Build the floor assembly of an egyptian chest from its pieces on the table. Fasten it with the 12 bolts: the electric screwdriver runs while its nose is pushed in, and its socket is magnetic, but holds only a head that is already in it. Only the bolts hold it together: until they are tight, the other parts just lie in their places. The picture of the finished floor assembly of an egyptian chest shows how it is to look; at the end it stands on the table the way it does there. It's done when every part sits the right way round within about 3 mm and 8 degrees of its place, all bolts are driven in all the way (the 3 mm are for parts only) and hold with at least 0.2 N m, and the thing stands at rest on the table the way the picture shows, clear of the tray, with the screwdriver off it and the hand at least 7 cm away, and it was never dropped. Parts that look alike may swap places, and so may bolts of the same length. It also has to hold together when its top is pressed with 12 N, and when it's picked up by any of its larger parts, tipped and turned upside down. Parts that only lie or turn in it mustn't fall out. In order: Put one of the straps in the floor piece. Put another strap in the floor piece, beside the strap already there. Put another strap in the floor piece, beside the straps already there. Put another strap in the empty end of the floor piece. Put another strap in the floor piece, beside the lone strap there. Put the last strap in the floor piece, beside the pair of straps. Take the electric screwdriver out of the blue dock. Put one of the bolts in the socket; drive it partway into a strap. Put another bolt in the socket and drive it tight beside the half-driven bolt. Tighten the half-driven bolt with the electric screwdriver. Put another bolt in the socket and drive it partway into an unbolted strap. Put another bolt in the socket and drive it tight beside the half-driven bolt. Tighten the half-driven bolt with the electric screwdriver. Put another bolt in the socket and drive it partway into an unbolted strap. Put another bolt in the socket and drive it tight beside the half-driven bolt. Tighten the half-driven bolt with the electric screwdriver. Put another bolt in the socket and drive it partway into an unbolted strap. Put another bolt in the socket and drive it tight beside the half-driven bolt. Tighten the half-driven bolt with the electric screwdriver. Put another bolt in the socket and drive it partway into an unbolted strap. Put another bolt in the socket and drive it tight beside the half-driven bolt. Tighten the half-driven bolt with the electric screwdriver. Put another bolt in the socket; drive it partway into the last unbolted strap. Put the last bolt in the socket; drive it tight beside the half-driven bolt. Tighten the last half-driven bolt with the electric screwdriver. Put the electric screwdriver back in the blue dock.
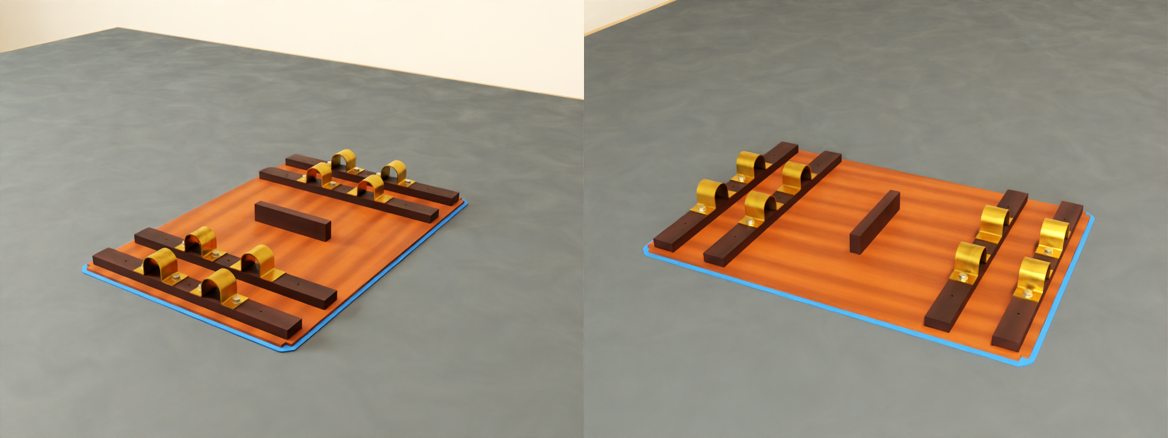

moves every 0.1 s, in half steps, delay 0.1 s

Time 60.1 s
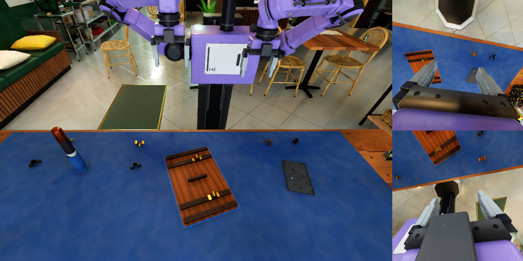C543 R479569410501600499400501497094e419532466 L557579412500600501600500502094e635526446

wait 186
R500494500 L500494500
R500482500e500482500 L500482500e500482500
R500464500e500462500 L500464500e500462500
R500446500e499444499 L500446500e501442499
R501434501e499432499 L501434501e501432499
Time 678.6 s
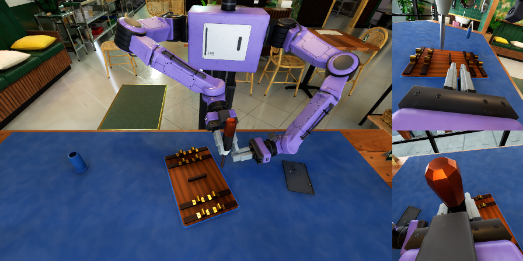C543 R526610336523550416404500474035e445549416 L535641360404525484484500599010e629565408

R470536384499488499500 L455534446505500465500
R474540399497490500500 L462538459503498475500
R482540425497492500500 L468538473502498484500
R490544456 L473542487
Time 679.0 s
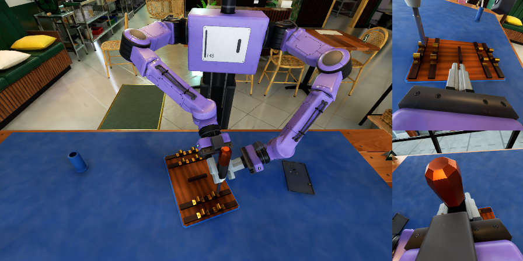C543 R521617316529549418406500467035e450556414 L527648351411544485484500599005e617563403

R497540480 L479538496
R500532494 L483528500
R500522500 L489518500
R501510501
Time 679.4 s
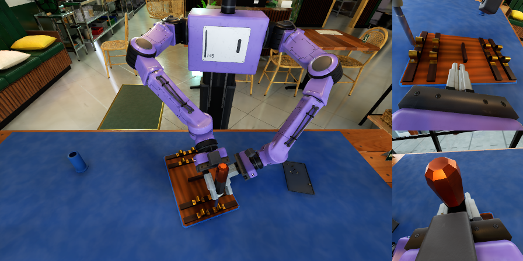C543 R521624312530549418406500466035e452561413 L524653349412546485483500599005e613567402

hold
hold
L500500503
hold
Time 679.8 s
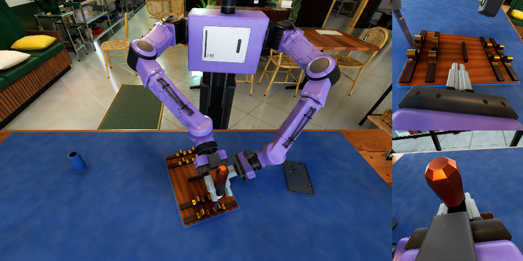C543 R521625312530549418406500466035e452562413 L523655349412546485483500599005e612568402

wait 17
R499500501
R499502501
R499506501
R499506501
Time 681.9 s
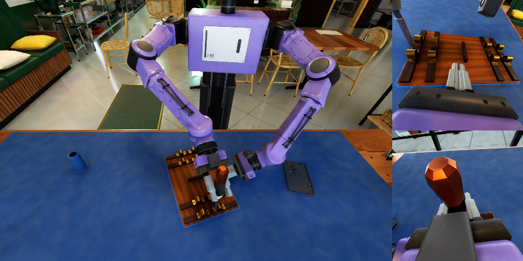C543 R521626312530549418406500466035e452562413 L523655349412546485483500599005e612568402

R499506501
R500506500
R501506501
R501506501
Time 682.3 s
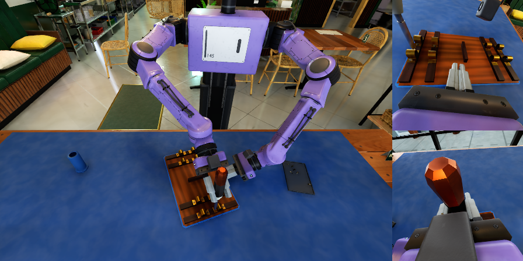C543 R521627312530549418406500465035e453563413 L523655349412546485483500599005e612568402

hold
R500502500
R500502500
R500502500
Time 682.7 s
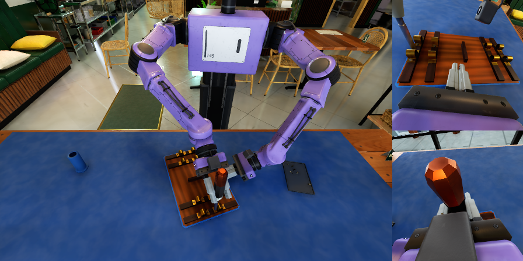C543 R521628312530549418406500466035e453564413 L523655349412546485483500599005e612568402

hold
R499500501
hold
hold
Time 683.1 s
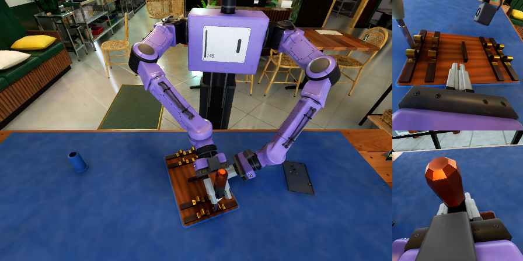C543 R521629312530549418406500466035e453564413 L523655349412546485483500599005e612568402

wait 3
R501498501
R501502501
R501504501
R501504501
R501504499
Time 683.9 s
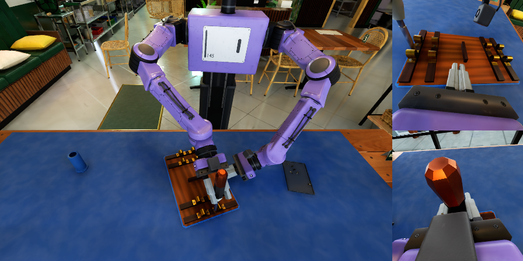C543 R521629312530548418406500466035e453565413 L523655350412546485483500599005e612568402

hold
R501504496
hold
R501502496
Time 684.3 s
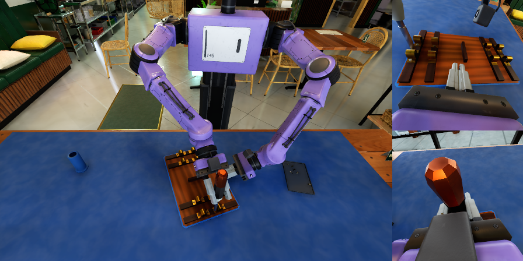C543 R521629312530549418406499466035e454565413 L523655350412546485483500599005e612568402

R501502496
hold
hold
hold
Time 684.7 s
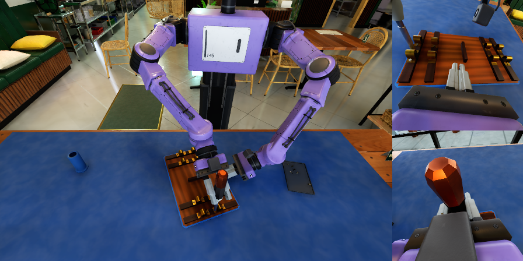C543 R521629311530549418406500466035e454564413 L523654350412546485483500599005e612568402

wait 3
R500502500
R499500504
R497502506
R497502506
hold
